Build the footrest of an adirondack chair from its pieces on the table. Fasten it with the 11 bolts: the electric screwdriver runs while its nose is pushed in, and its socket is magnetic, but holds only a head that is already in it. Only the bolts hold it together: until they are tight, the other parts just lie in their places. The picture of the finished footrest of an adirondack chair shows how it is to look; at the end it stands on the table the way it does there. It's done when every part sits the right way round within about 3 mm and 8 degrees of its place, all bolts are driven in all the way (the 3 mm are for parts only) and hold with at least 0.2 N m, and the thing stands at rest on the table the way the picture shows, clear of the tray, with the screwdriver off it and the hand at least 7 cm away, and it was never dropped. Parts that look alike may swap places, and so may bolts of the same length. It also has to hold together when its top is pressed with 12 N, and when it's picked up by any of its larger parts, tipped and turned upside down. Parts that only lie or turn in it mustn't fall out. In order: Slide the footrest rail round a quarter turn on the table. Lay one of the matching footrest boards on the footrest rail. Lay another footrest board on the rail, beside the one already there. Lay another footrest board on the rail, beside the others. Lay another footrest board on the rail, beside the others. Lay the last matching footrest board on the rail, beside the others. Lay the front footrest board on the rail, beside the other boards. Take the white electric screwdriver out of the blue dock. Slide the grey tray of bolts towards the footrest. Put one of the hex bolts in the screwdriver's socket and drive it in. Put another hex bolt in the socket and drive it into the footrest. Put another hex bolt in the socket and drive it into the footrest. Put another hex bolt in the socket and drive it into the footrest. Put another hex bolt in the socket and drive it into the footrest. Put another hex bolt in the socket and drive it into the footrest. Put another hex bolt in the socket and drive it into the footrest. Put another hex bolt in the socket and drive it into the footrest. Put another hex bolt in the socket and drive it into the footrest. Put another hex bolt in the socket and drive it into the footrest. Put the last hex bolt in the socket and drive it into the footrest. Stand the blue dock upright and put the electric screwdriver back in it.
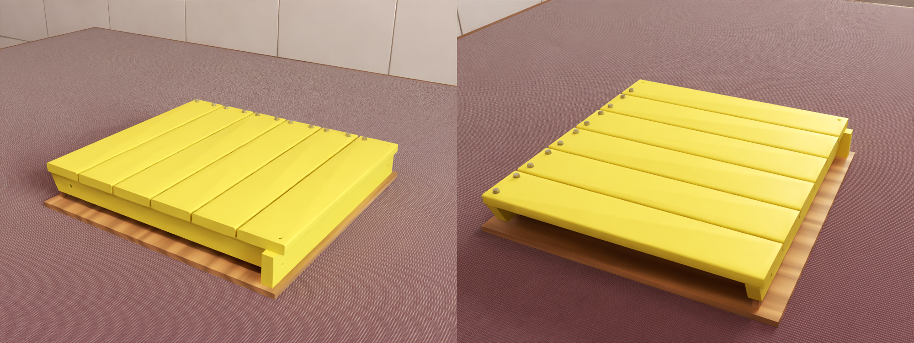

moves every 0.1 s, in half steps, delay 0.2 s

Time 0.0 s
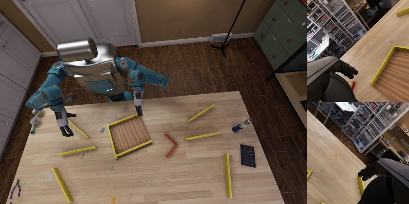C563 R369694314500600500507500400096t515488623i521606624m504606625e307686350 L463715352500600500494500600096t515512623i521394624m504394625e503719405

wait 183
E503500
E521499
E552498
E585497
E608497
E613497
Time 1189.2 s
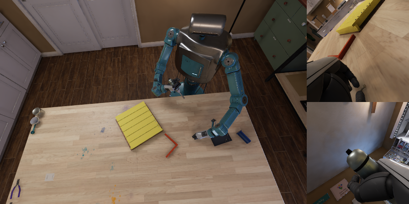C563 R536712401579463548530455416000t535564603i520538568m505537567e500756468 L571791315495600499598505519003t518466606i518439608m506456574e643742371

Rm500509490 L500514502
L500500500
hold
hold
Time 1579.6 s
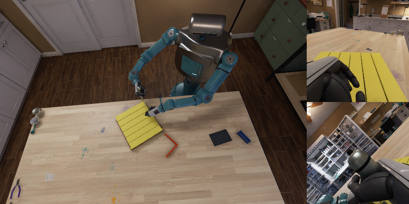C563 R475732384589502455455506411000t535564602i520538568m505537567e470743494 L472767366450573546566498575003t518466607i518440608m507456574e583741381

hold
hold
hold
hold
Rm500509490
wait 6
Rm499509490
hold
hold
hold
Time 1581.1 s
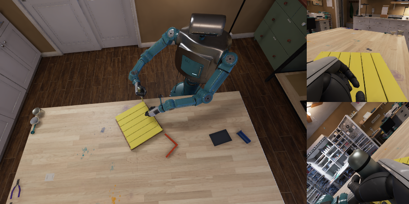C563 R475732384589502455455506411000t535564602i520538568m505537567e470743494 L472767366450573546566498575003t518466607i518440608m507456574e583741381

hold
hold
Rm501510490
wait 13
Ri500508490m500509490
hold
hold
hold
Ri501507490
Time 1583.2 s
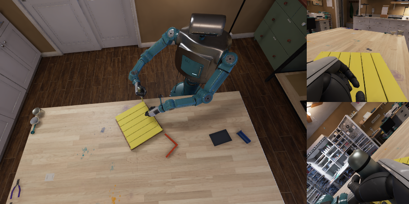C563 R475732384589502455455506411000t535564602i520538568m505537567e470743494 L472767366450573546566498575003t518466607i518440608m507456574e583741381

hold
Ri502507490
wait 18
R500504500
R500510500
R500512500
R500508500
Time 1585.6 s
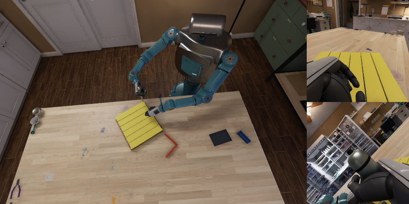C563 R475732384589502455455506411000t535564602i520538568m505537567e471744494 L472767366450573546566498575003t518466607i518440608m507456574e583741381

R500506500
R500504500
R500506502i501508490m499509490
R502508502
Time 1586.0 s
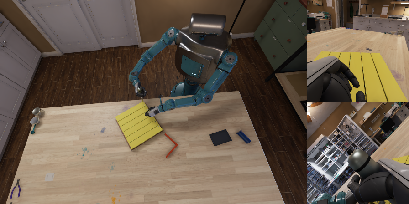C563 R475734384589502455455506411000t535564602i520538568m506537567e471744494 L472767366450573546566498575003t518466607i518440608m507456574e583741381

R502512502
R502512500
R502512500
Rm501509490
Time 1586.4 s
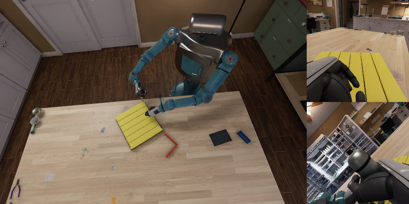C563 R475735385589503455455506411000t535564602i520538568m505537567e471745494 L472766366450573546566498575003t518466607i518440608m507456574e583741381

hold
hold
R500498500
hold
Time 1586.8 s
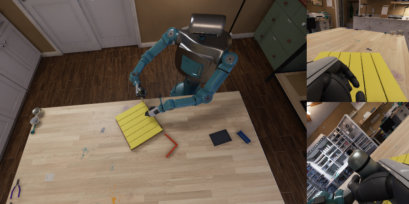C563 R476737385589503455455506411000t535564602i520538568m505537567e472745494 L472767366450573546566498575003t518466607i518440608m507456574e583741381

hold
hold
hold
hold
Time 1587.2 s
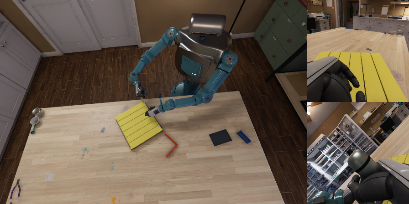C563 R475736385589503455455506411000t535564602i520538568m505537567e472745494 L472767366450573546566498575003t518466607i518440608m507456574e583741381

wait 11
R500502500
R500508500
R500512500
R500512500
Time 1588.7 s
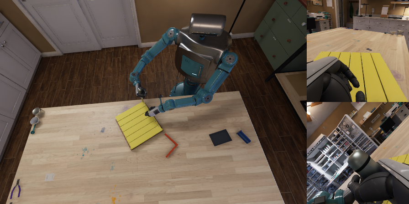C563 R475737385589503455455506411000t535564602i520538568m505537567e472746494 L472767366450573546566498575003t518466607i518440608m507456574e583741381

R502514500i501507490
hold
hold
hold
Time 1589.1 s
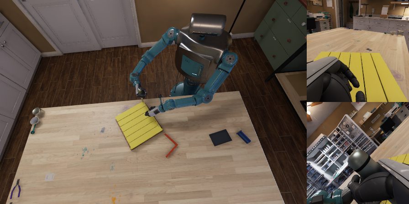C563 R475738384589503455455505411000t535564602i520538568m506537567e472746493 L472766366450573546566498575003t518466607i518440608m507456574e583741381

hold
R500510500e513514493
hold
R500512500
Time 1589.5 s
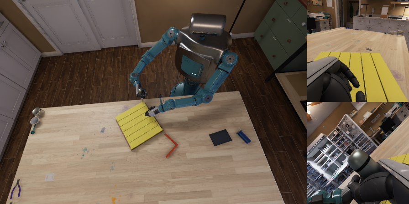C563 R475738384589504455455505411000t535564602i520538568m506537567e473746493 L472766366450573546566498575003t518466607i518440608m507456574e583741381

hold
hold
R500510500
R500512500
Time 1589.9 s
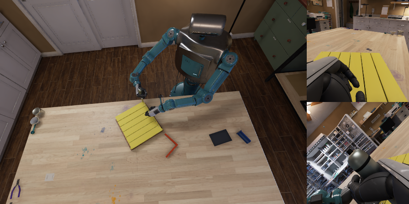C563 R475738384589504455455505411000t535564602i520538568m506537567e474747493 L472766366450573546566498575003t518466607i518440608m507456574e583741381

hold
Rm499509490
hold
hold
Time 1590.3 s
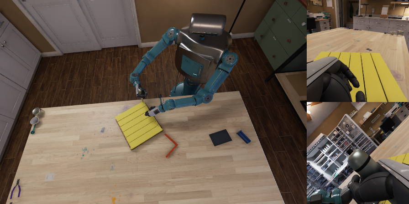C563 R475739384589504455455505411000t535564602i520538568m506537567e474747493 L472766366450573546566498575003t518466607i518440608m507456574e583741381

hold
R500512500
hold
hold
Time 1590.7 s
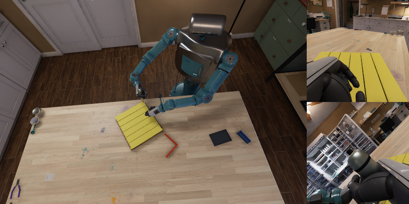C563 R475739384589504455455505411000t535564602i520538568m505537567e474747493 L472766366450573546566498575003t518466607i518440608m507456574e583741381

hold
hold
Rm500509490
R500512500
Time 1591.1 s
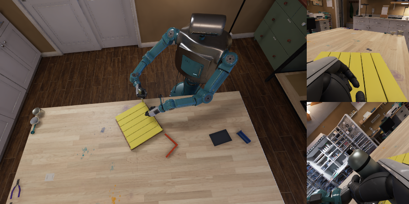C563 R475739384589504455455505411000t535564602i520538568m505537567e474747493 L472766366450573546566498575003t518466607i518440608m507456574e583741381

hold
hold
hold
Rm501510490
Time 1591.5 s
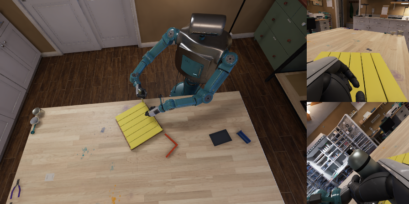C563 R475739384589504455455505411000t535564602i520538568m505537567e474747493 L472766366450573546566498575003t518466607i518440608m507456574e583741381

hold
R500512502
L504500499
L512500498
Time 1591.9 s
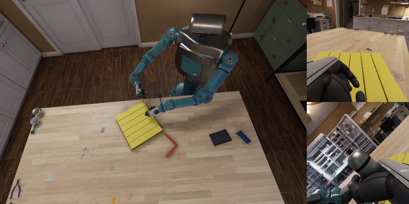C563 R475739384589504455455505411000t535564602i520538568m506537567e474747493 L472766366450573546566498575003t518466607i518440608m507456574e583741381

L525498491500502500500
Rm499509490 L542498485500504500500
L559494481500506502500
R500512500 L577494476500508502500
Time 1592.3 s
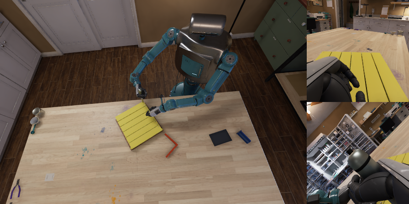C563 R475739385589504455455505411000t535564602i520538568m506537567e474747493 L476766365450573546567498575003t518466607i518440608m507456574e587743379

L590492473500508500500e585512466
L596492472500510500500
L598492469500510500500
L597492465500510500500
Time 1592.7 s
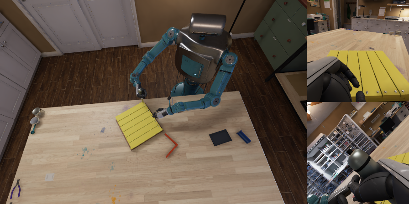C563 R475740385589504455455505411000t535564602i520538568m505537567e474748493 L493764360452573548570499571003t518466607i518440608m507456574e604746373

L599492465500510500500
L599492467500510500500
L600492469500510500500
R500512500 L600494469500510500500
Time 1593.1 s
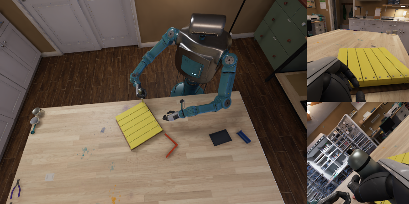C563 R475740385589504455455505411000t535564602i520538568m505537567e474748493 L514763353455573550575500567003t518466607i518440608m507456574e622745370

Rm500509490 L600494469500508500500
L600494469500508500500
L599494467500510500500
L599494467500510500500
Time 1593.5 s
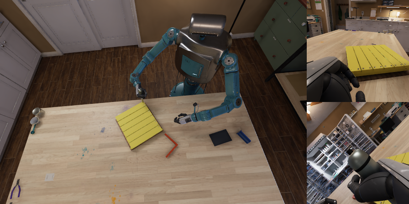C563 R475740385589504455455505411000t535564602i520538568m505537567e474748493 L535761347457574552578501562003t518466607i518440608m507456574e640742369

L600494469500508500500
R502512500 L602492470498506498500
L600494471493506495500
L598496469488504492500
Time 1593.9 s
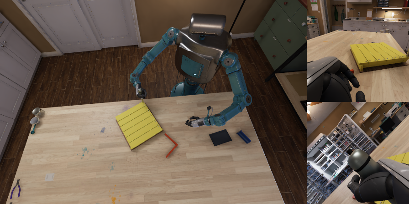C563 R475740385589504455455505411000t535564602i520538568m505537567e474748493 L557759341460574554582502557003t518466607i518440608m507456574e654736371

L596498470486502491500
R500512500 L596498470483500489500
L598498471481498490500e561444520
Ri501508490 L601498473481498490500
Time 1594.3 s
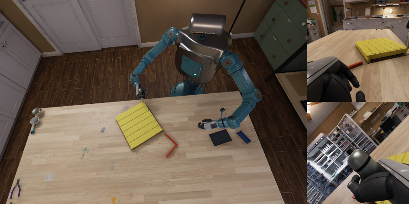C563 R476740385589504455455505411000t535564603i520538568m505537567e474748493 L578759334465581548583503556003t518466607i518440608m507456574e666728375

L601498473481500488500
Rm501510490 L599498473481500488500
L597498474481498488500
L597498474481498488500
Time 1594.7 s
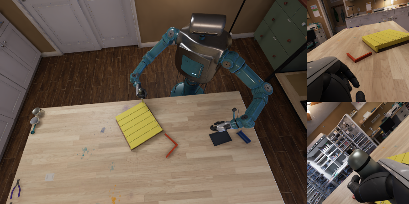C563 R475740385589504455455505411000t535564602i520538568m505537567e474748493 L599758328471589535583505556003t518466607i518440608m507456574e678718380

L599500473481498488500
L601502473481498488500
Rm500510490 L601502473481498488500
L603500472481498488500
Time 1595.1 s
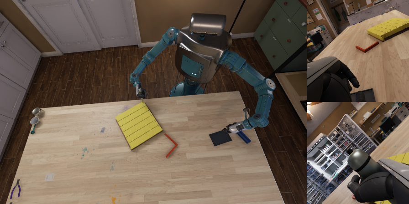C563 R475740385589504455455505411000t535564602i520538568m506537567e474748493 L620758322478595522582506556003t518466607i518440608m507456574e682722388

Rm499510490 L601500473481498488500
L597504474481498488500
L590508473483498489500
L581514477486498491500
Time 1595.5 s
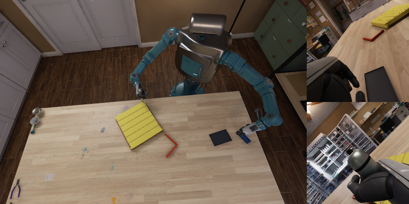C563 R475740385589504455455505411000t535564602i520538568m506537567e474748493 L641758315485599507582508556003t518466607i518440608m507456574e683724392

Ri501508491 L566520482488498492500
L547522488491500494500
L529520492493500495500
L515520495
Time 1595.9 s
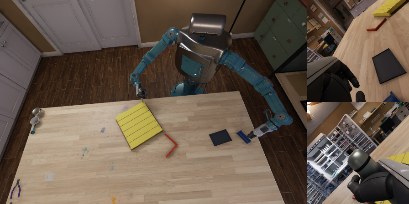C563 R475740385589504455455505411000t535564602i520538568m505537567e474748493 L659761311491600496582509556003t518466607i518440608m507456574e683726393

L504516497e502498502
L500508498
hold
hold
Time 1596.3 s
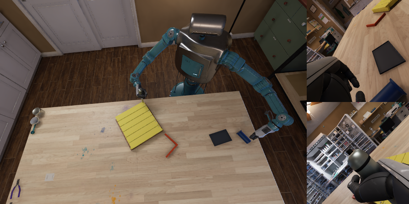C563 R475740385589504455455505411000t535564602i520538568m505537567e474748493 L661764310492600495582509556003t518466607i518440608m507456574e684726393

hold
hold
Ri501508490
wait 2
Lt500503503i500498503m499500503
Lt500514513i498484515m499496520
Lt500526517i500467518m497475542
Lt499537512i502462510m497451544
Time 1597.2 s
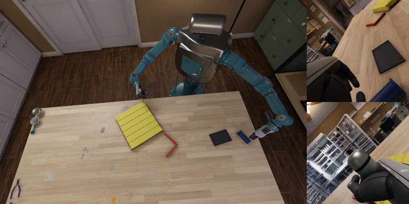C563 R475740385589504455455505411000t535564602i520538568m505537567e474748493 L661764310492600495582509556010t518471612i517435615m506457581e684726393

Lt500529504i505476501m498444527
Lt498518499i504489498m501467507
Lt498508498i502495499m501482500
hold
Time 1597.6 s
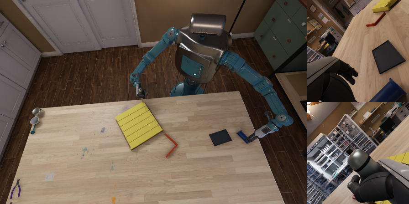C563 R475740385589504455455505411000t535564602i520538568m505537567e474748493 L661764310492600495582509556094t517508624i521397625m503401626e684726393

hold
hold
hold
Rm500509490
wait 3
R500510500 Lt500492502i500502501m500502500
R500506500500498498500 Lt500486502i500507501m500508500
R500500500502498502500 Lt500484501i500511501m500512500
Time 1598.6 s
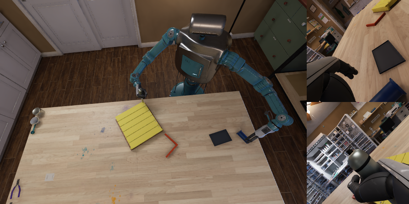C563 R475740385589504455455505411000t535564602i520538568m505537567e474748493 L661764310492600495582509556096t515511623i521394624m504394625e684726393

R500494500 L498504500t500488500i500513500m500512500
R498490500 L498506500t500491500i500511500m500512500
R498480500 L500508500i500510500m500511500
R498466500 L502508500t500494500i500501500m500501500
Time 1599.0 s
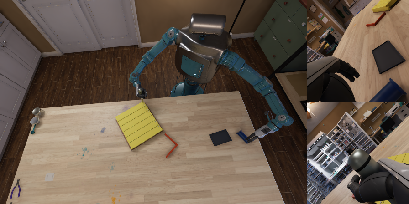C563 R476739384589506456455506411000t535564602i520538568m505537567e473747493 L660765310492600495582509556071t515494624i521409625m504407625e684726393

R500466500i501507490 L502508500t500492500i500502500m500499500
R502470500 L500506500m500499500
R502476498 L500504500i500503500
R500484500m501509490 Lt500505500m500505500
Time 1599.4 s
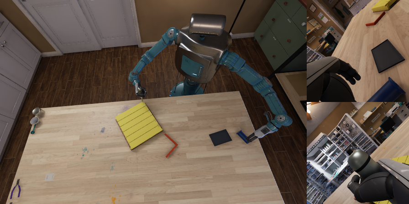C563 R475733384589505456455506411000t535564602i520538568m505537567e471745493 L660766310492600495582509556058t515486625i521414626m504412625e683726393

R500492500
L500502500
hold
hold
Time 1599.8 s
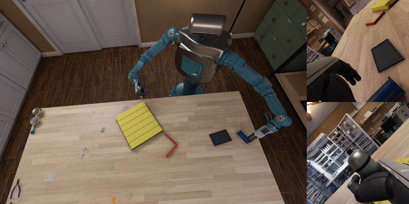C563 R475731384589505456455506411000t535564602i520538568m506537567e471744493 L661767310492600495582509556057t515488625i521416626m504416625e683726393

hold
hold
hold
hold
hold
Rm500509490
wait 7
Rm499509490
hold
hold
Ri501507489
hold
Rm501509490
hold
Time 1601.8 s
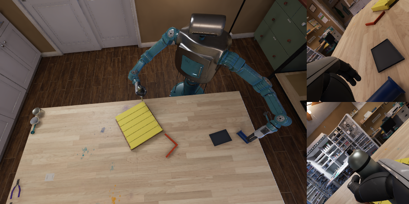C563 R475731384589505456455506411000t535564603i520538568m505537567e471744493 L660767310492600495582509556058t515489625i521416626m504417625e683727393

hold
hold
hold
hold
Ri501508490
hold
hold
hold
hold
hold
hold
hold
Ri502508490
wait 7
Ri501508490
hold
Rm499509490
hold
hold
hold
hold
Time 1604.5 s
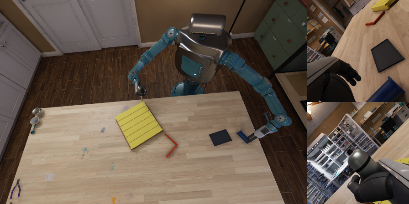C563 R475731384589505456455506411000t535564602i520538568m506537567e471744493 L660767310492600495582509556058t515489625i521416626m504417625e683727393

Ri501508490
Rm501509490
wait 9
L500502500
L502508500
L502518500500498500500
L502530500
L502540498
L499544496500498498500
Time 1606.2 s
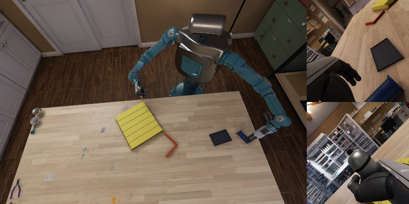C563 R475731384589505456455506411000t535564602i520538568m506537567e471744493 L661769310492600495582509557058t515489625i521416626m504417625e683728393

L499542496
L500536498
L500532498
L498526498
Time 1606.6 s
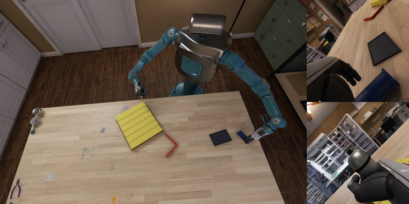C563 R475731384589505456455506411000t535564602i520538568m506537567e471744493 L661778309493600495581508557058t515489625i521416626m504417625e681731393

L498520500
L500512500
L500508500
Rm500509490
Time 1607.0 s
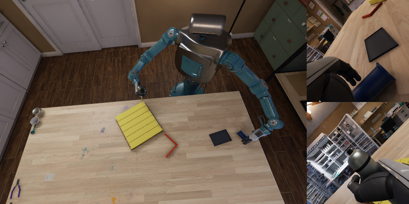C563 R475731384589505456455506411000t535564602i520538568m506537567e471744493 L660783309493600495581508557058t515489625i521416626m504417625e680732393

hold
Lt500499500i500501500m500502500
Lt500496500i500505500m500505500
R500498500 Lm500505500
Lt500496500i500505500m500505500
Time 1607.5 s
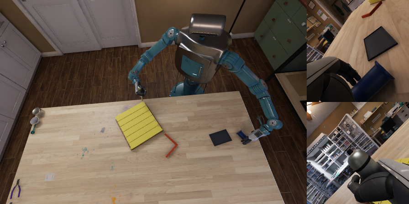C563 R475731384589505456455506411000t535564602i520538568m505537567e471744493 L660784309493600495581508557055t515488625i521418626m504419626e679732393

Lt500496500i500505500m500505500
Lt500496500i500505500m500505500
Lt500496500i500505500m500505500
Lt500496500i500506500m500506500
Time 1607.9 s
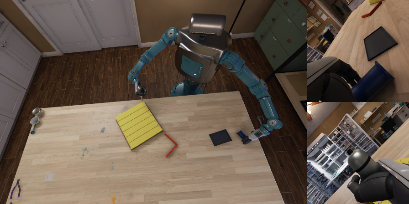C563 R475731384589505456455506411000t535564602i520538568m505537567e471744493 L660784309493600495581508557045t515484625i521424626m504425626e679732393

Lt500495500i500501500m500500499
Lt500495500
Lt500497499i500504499m500503499
Lt501489498i500511498m500508499
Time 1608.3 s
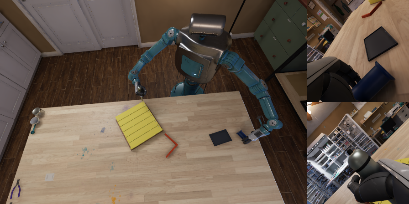C563 R475731384589505456455506411000t535564602i520538568m505537567e471744493 L660784309493600495581508557038t515479625i521426626m504426625e679732392

Lt501480495i500518496m500511498
Lt502475493i499519495m500511497
hold
hold
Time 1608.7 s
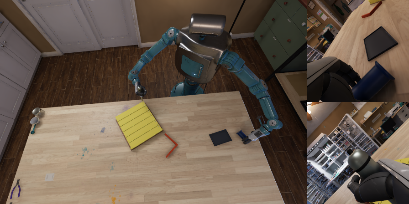C563 R475731384589505456455506411000t535564602i520538568m505537567e471744493 L660784309493600495582508557034t515477624i521429625m504428625e679732392

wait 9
Ri501508491
L502496502498500500500
L502494502496500499500
L501492504493500495500
L499488506491498494500
L500482508488498492500
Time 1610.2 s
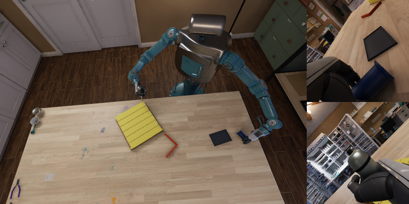C563 R475731384589505456455506411000t535564602i520538568m505537567e471744493 L660784309495600492582509557034t515477624i521429625m503428625e680733394

L498478511484500491500t502476493
L494472511481500490500
L491468514481500490500e518498535
Ri502507490 L489468515481500488500
